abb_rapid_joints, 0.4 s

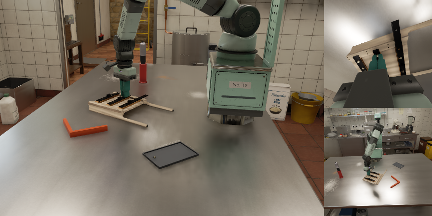R joints -22 60 -34 108 62 33 70, 456 -58 49, 0 0 -100, -83 56 0, 5. Camera 167 1158 469, 9 -93 -36, -99 -11 3
MoveAbsJ [-22.2,60.2,-33.6,107.6,62.1,32.7,70.3], vmax, fine, tool0;
g_MoveTo 5.3;

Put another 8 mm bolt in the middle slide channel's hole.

MoveAbsJ [-24.5,62.2,-37.3,107.3,66.5,35.7,86.1], vmax, fine, tool0;
